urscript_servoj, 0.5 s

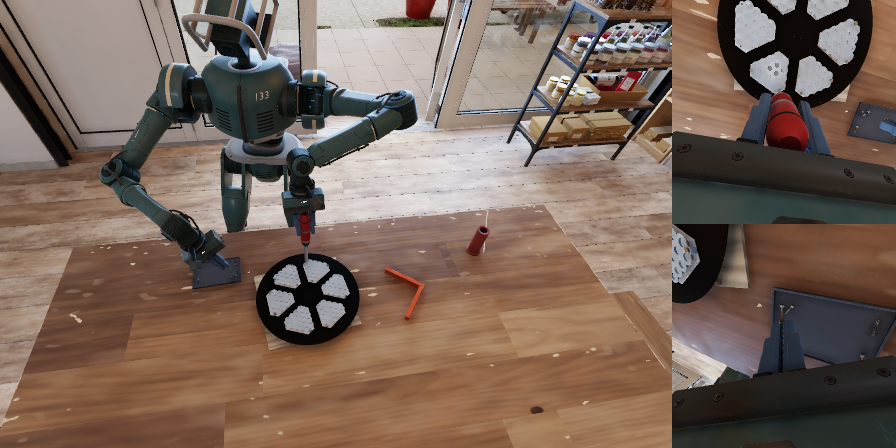R joints 61 27 -70 85 -98 78 20, 479 -42 62, -9 39 -92, 50 -78 -38, 2. L joints 119 49 -120 120 -93 72 -97, 440 209 198, 26 6 -96, 24 -97 0, 30. Torso joints 363. Base. Camera 1100 282 983, -66 1 -75, -2 100 4
servoj([1.0641, 0.4725, -1.2263, 1.4887, -1.7087, 1.3547, 0.3564]) # right
rq_move(251) # right
servoj([2.0720, 0.8533, -2.0928, 2.1001, -1.6297, 1.2562, -1.6872]) # left
rq_move(186) # left
set_torso([0.363])
set_base([0.000, 0.000, 0.0000])

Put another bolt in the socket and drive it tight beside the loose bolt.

servoj([0.9049, 0.5109, -1.0440, 1.4009, -1.4013, 1.2461, -0.4400]) # right
rq_move(255) # right
servoj([2.0619, 0.8500, -2.0953, 2.0905, -1.6248, 1.2518, -1.6950]) # left
rq_move(255) # left
